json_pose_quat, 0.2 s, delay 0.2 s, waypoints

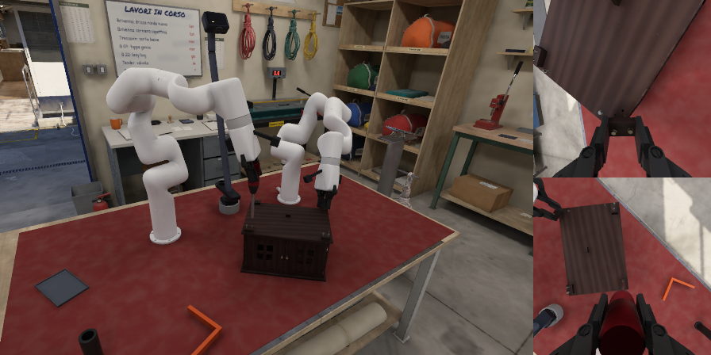R 418 -123 398, 22 22 -95, 70 -72 0, 36. L 424 208 199, 29 -32 -90, -92 15 -35, 32. Camera 1110 -556 762, -74 52 -42, 55 83 5
{"right": {"position": [0.418, -0.123, 0.398], "rotation": [0.060, -0.915, -0.371, -0.146], "gripper": 0.036}, "left": {"position": [0.424, 0.208, 0.199], "rotation": [0.013, -0.613, 0.758, -0.223], "gripper": 0.032}}

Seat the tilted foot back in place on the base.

{"right": {"position": [0.417, -0.124, 0.398], "rotation": [0.060, -0.914, -0.372, -0.148], "gripper": 0.027}, "left": {"position": [0.422, 0.209, 0.203], "rotation": [0.013, -0.613, 0.757, -0.224], "gripper": 0.021}}
